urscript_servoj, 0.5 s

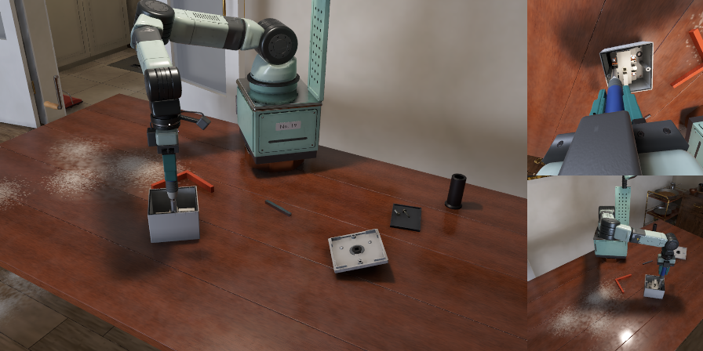R joints -4 75 79 94 -76 77 100, 358 356 186, 0 2 -100, -8 -100 -2, 29. Camera 419 1519 820, -21 -85 -49, -97 24 1
servoj([-0.0692, 1.3101, 1.3737, 1.6484, -1.3248, 1.3424, 1.7516])
rq_move(176)

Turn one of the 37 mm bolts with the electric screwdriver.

servoj([-0.0831, 1.3216, 1.3483, 1.6377, -1.3319, 1.3453, 1.7539])
rq_move(254)
